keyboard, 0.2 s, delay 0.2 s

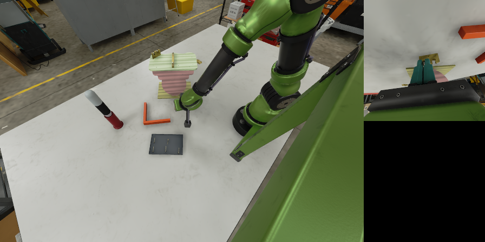R 2 493 386, -14 84 53, -97 0 -26, 6. Camera 1291, 0 86 51, 100 0 0

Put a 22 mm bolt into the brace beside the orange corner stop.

> z4
